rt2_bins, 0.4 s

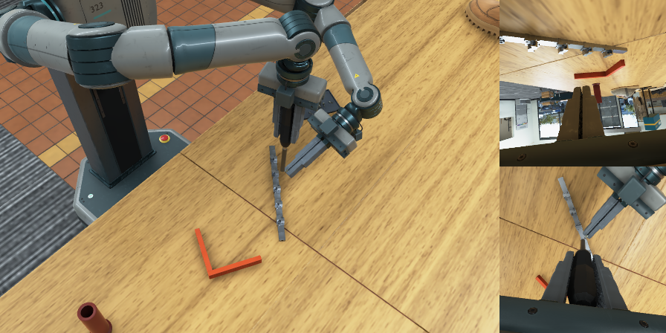R 683 4 262, 0 -1 -100, 97 25 -1, 29. L 691 29 104, -23 -86 -45, 97 -26 0, 2. Base. Camera 1058 -569 1020, -39 47 -79, 76 65 0

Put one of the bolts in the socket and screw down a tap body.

0 128 128 128 128 128 128 216 124 121 133 128 128 128 255 128 128 128
